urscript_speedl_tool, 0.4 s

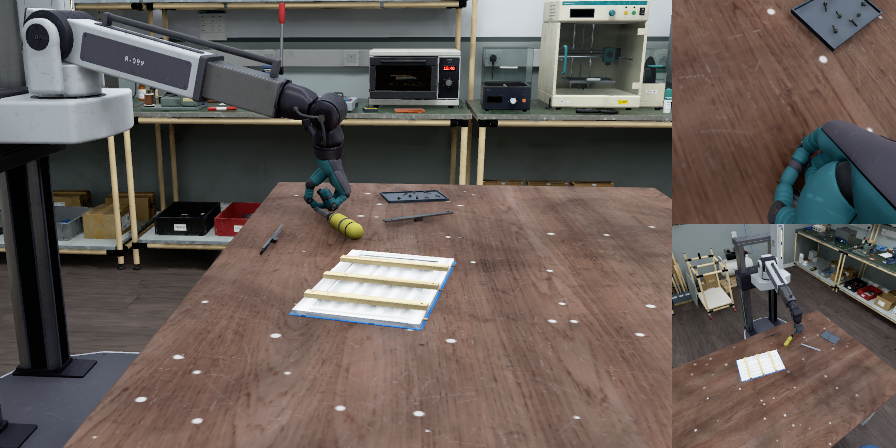R -52 393 1574, -57 82 -5, 75 54 39, 0, tips 19 43 103, 20 54 102, 7 32 70, -8 29 64, -17 31 57. Base. Camera 1165, 0 26 97, 100 0 0

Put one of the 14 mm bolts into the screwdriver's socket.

speedl(in_tool([-0.001, 0.000, -0.005, -0.38, 0.00, -0.06]), a=5)
rq_move(255)
set_thumb([-0.001, 0.003, 0.001])
set_index([0.000, 0.000, 0.000])
set_middle([0.000, 0.000, 0.000])
set_ring([0.000, 0.000, 0.000])
set_little([0.000, 0.000, 0.000])
set_base([0.000, 0.000, 0.000])
